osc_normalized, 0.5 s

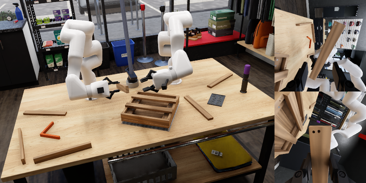R 415 -191 236, -3 100 -2, -38 1 93, 37. L 539 -42 283, -1 -98 -20, -1 -20 98, 54. Camera 1753 -376 946, -85 20 -49, 26 96 -6

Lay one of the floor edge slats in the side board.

[-0.075, 0.238, 0.135, 0.279, 0.539, 0.006, 0.99, -0.003, -0.065, -0.010, -0.007, 0.017, 0.001, -0.21]
